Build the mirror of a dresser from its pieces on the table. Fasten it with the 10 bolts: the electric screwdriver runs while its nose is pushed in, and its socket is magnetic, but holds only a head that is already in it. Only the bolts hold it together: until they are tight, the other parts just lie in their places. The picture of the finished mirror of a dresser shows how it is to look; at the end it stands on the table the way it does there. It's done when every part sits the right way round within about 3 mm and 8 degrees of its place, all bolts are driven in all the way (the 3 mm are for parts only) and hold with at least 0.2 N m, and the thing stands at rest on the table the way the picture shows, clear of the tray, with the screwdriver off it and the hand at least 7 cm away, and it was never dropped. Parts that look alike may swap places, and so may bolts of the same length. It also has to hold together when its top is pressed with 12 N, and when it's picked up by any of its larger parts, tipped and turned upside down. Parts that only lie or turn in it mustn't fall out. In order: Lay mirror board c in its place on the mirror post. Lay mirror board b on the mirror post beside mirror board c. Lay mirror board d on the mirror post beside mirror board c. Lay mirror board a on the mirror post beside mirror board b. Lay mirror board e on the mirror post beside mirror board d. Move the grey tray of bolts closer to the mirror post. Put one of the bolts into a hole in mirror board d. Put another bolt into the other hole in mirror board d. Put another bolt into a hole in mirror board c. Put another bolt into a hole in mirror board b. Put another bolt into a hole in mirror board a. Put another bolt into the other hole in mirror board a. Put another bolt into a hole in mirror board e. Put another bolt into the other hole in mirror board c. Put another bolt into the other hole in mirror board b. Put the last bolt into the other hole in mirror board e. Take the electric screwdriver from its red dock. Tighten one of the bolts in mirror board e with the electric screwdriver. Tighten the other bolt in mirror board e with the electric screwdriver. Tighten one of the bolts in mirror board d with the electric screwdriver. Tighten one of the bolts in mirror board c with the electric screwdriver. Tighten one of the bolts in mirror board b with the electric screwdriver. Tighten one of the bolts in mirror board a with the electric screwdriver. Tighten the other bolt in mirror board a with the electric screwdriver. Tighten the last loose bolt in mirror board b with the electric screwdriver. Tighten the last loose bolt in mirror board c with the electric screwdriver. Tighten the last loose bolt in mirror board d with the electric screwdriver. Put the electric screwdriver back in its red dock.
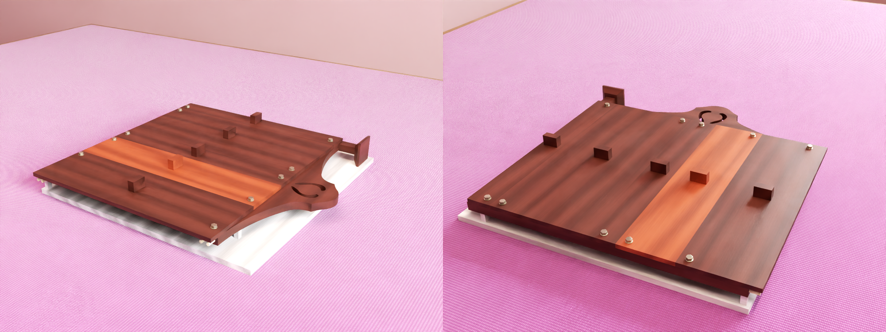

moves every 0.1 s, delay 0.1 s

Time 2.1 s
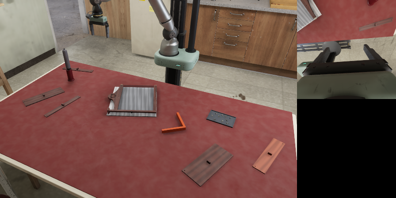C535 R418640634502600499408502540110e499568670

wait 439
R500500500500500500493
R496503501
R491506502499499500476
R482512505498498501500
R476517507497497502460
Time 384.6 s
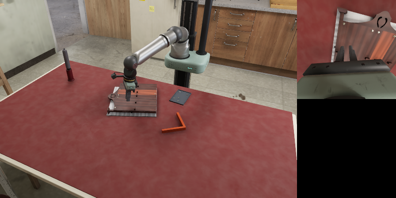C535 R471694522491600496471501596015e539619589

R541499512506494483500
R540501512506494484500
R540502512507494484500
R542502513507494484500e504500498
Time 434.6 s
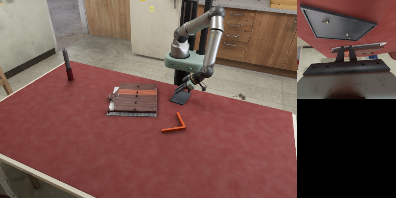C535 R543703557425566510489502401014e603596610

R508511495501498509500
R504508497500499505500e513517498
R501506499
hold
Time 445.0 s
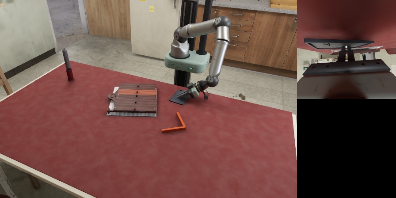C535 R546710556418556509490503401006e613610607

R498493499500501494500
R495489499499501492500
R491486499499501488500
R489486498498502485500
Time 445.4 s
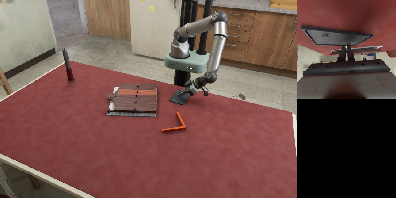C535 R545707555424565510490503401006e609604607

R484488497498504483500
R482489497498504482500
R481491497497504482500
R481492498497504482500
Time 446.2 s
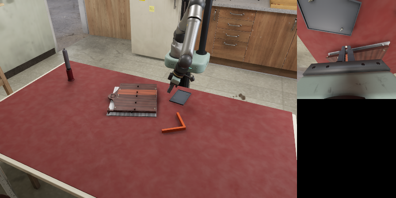C535 R530699553470595509478502402006e571583610

R481496497495504483500
R480497497495504483500e462498506
R480498497495504482500
R481499497495504482500
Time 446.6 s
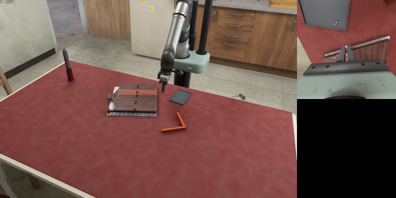C535 R521697552496600503473501404006e553580613

R480500498494504483500
R480501499494504483500
R482504499495504485500
R486507499495503487500
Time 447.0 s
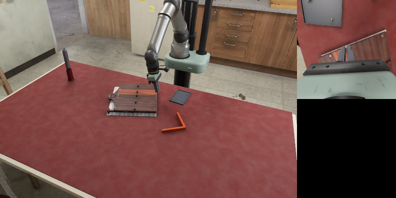C535 R512697551522597493467501406006e535583616

R491510499496502491500
R494512500498502494500
R498511500499501497500
R500508500
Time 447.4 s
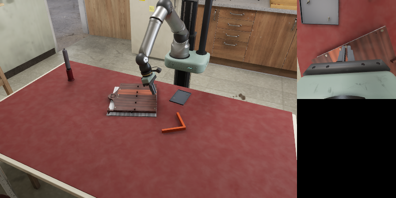C535 R509702550534593488464501407006e524587617

R500504500
hold
hold
hold
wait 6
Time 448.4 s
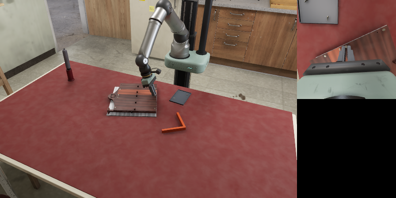C535 R509703550534593487464500407006e523589616

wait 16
R501501500501500500500
R501502500
R500503500
R499502500
R500503500
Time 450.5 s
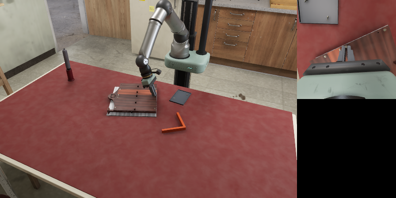C535 R509704550534593488464501407006e523589616

hold
hold
hold
hold
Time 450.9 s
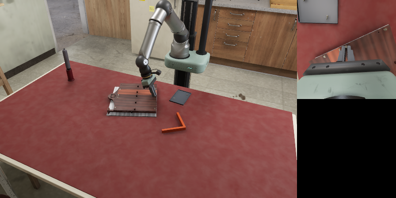C535 R509705550534593488464501407006e523589616

hold
hold
hold
hold
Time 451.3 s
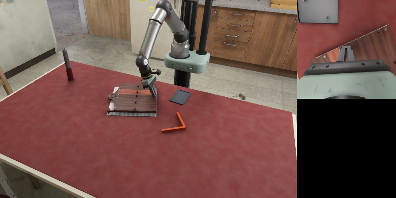C535 R509705550534593488464501407006e523589616

hold
hold
hold
hold
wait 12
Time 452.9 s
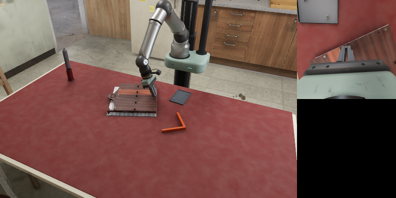C535 R509705550534593488464501407006e523589616

hold
hold
hold
hold
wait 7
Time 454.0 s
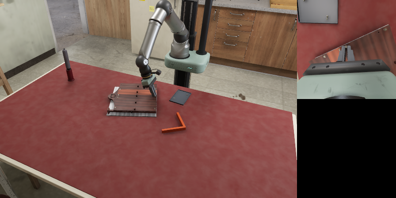C535 R509705550534593488464501407006e523589616

hold
hold
hold
hold
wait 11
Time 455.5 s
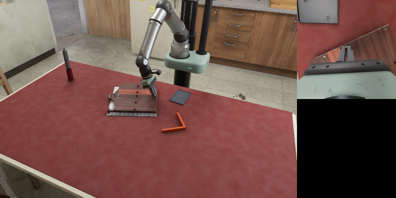C535 R509705550534593488464501407006e523589616

hold
hold
hold
hold
hold
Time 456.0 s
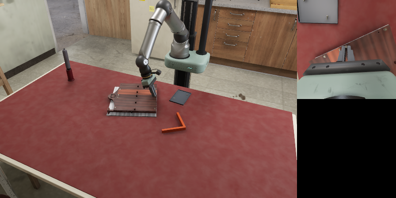C535 R509705550534593488464501407006e523589616

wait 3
R500500500500500499514
R500500500500500499505
hold
hold
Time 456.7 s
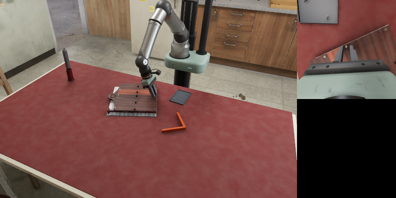C535 R509705550535593488464501407012e522590616

hold
R500497500
R501493500500500501500
R502489500501501503500
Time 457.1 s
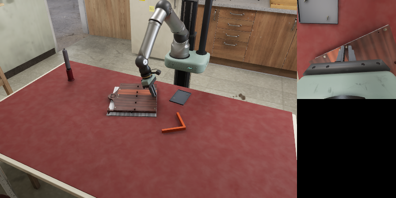C535 R509704550535593488464501407011e522589616

R504488500502502505500
R507490501503502508500
R510493502505503511504
R512495502506504513500
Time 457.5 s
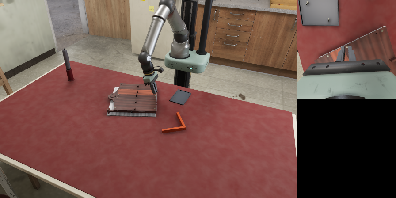C535 R511699551527596490462501408011e529585617

R513497502507505514497
R513499501508505515500
R513501501508505515500
R513502502508505515500e540503488
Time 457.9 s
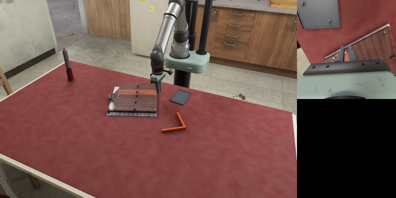C535 R517698551506600500455502411012e544582614

R513502503508504515500
R514502502509504515500
R513502502509505514504
R514503502509505514500
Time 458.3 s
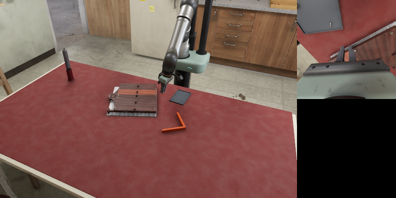C535 R523699552484598513448503415012e561584608

R514503502509505514500
R514503501510504514500
R514503502510504514500
R514503501510505514500
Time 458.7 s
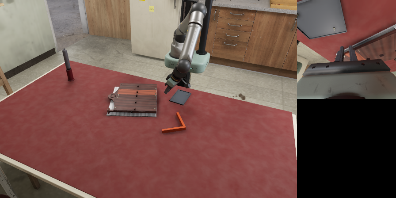C535 R529700553465589528441503419016e574592602

R515504501510505513503
R514506502510505513500
R514507502511504513494
R514509501511504512500e519537486
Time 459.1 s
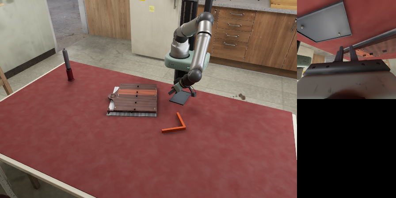C535 R535702554451575544435502424019e585604596

R512510500509504510500
R509510500507503507500
R505509501505502505500
R503508501503501503500
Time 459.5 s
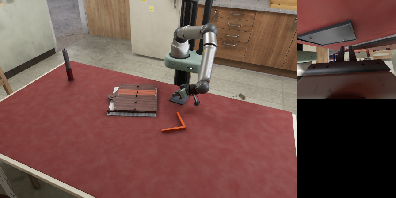C535 R541706554443559557430503428013e591618591

R502505500
R500503500
hold
hold
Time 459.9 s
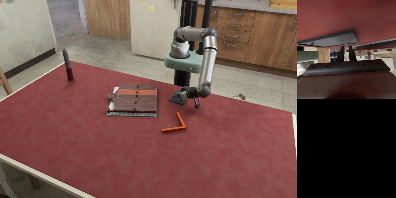C535 R541708554442556559430503429013e592622590

hold
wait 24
R500500500500501500500
R500502500500504500500
R500503500500505500500
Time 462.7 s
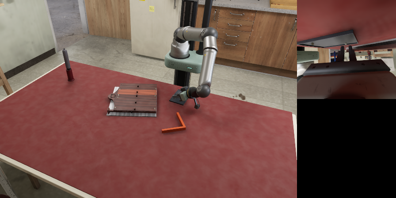C535 R541708554443556559429503429013e591622589

R500504500500505500500
R500505501
R500504500500501500500
R500502500
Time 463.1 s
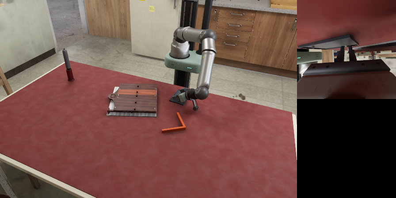C535 R542710554447556563425503434013e589625588

hold
hold
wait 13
R500500500500500500487
hold
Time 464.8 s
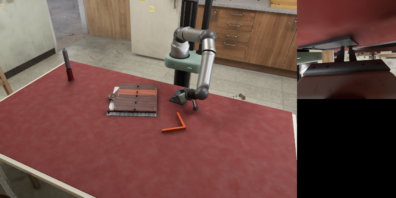C535 R542710554447556563425502434013e589625588

hold
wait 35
R500499500499500499500
R500497500
R499494500497501497500
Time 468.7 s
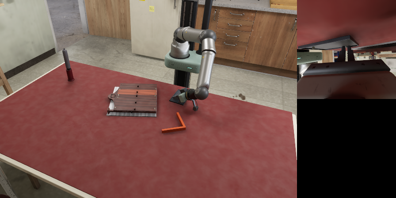C535 R542710554447557563425503434006e589625588

R497490498494501495500
R494486495491501493500
R491485491489502491500
R487486488488503489500
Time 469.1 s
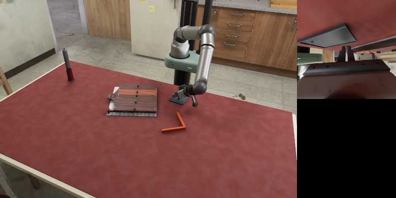C535 R540706553452566558424502435006e587616590

R484487486487504489500
R484489485486504489500
R484491484485503489500
R483493483485503489500e478482507
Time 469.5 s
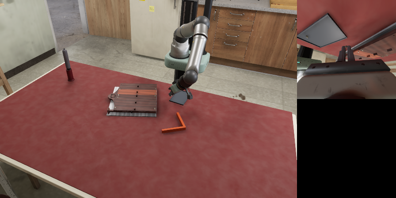C535 R534700547467583545421502439006e576605593

R484495484486504489500
R485496484485504490500
R484495484485504490500
R484495484485504490500
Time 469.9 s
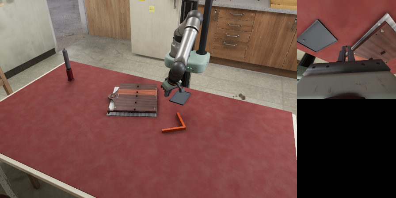C535 R527698539484595526418501443006e566598597

R483496484485503490500
R484497484484503491500
R484499485484504491500
R485500485484504491500
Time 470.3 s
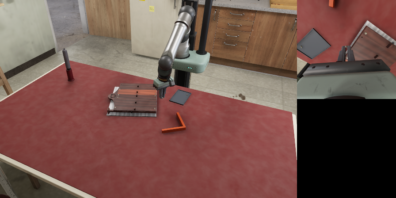C535 R519696532499600504415501447006e554593600

R484502485484504491500
R485504485485503492500
R487507488487503493500
R490509490490502495500
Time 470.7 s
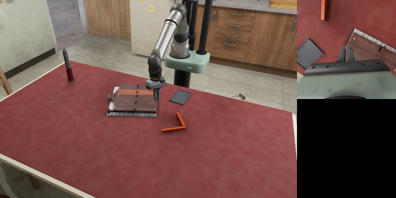C535 R513697525511597480412500452006e542592604

R494511494494501497500
R497511497497501498500
R499509499
R500506499
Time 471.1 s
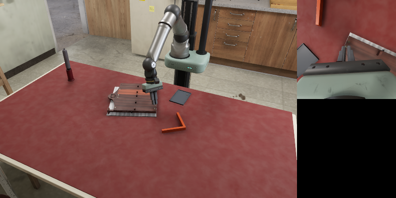C535 R509701522516594469411500455006e535594605

hold
hold
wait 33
R500501501
R500502501
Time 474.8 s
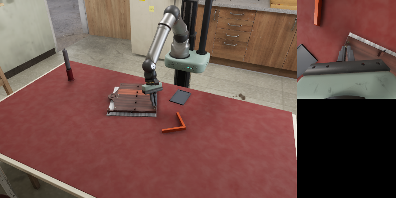C535 R509703522516594469411500455006e534595604

R500502501
R500503501
R500503500
R500503500
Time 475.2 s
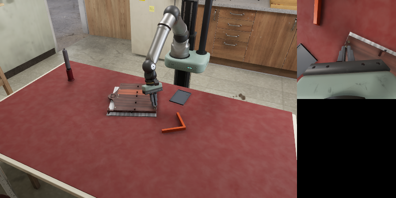C535 R510704522516594469411500455006e534595604

hold
hold
hold
hold
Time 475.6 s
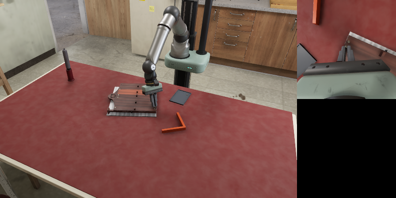C535 R509705522516594469411500455006e534595604

hold
hold
hold
hold
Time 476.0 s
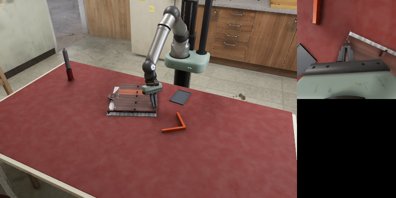C535 R509705522516594469411500455006e534595604

hold
hold
hold
hold
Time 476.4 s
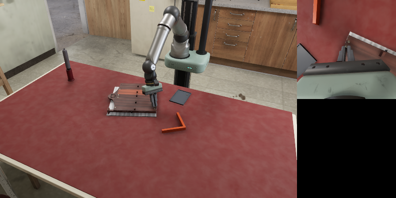C535 R509705522516594469411500455006e534595604

hold
hold
hold
hold
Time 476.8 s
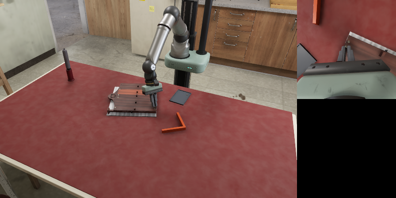C535 R509705522516594469411500455006e534595604

hold
hold
hold
hold
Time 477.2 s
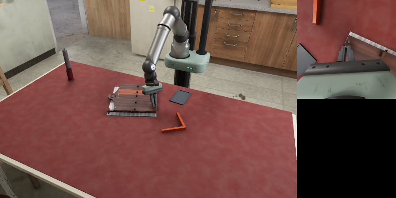C535 R509705522516594469411500455006e534595604

hold
hold
hold
hold
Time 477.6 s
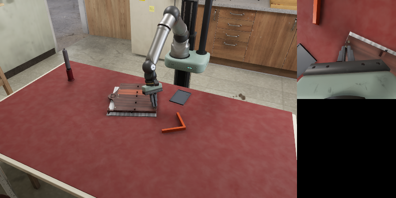C535 R509705522516594469411500455006e534595604

hold
hold
hold
hold
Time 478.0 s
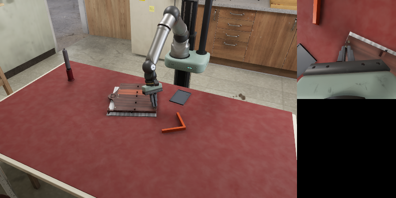C535 R509705522516594469411500455006e534595604

hold
hold
hold
hold
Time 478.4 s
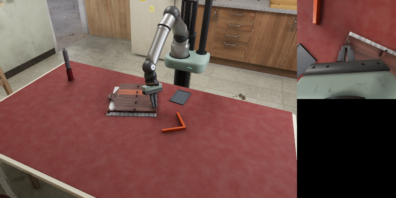C535 R509705522516594469411500455006e534595604

R500500500500500500514
R500500500500500500505
hold
hold
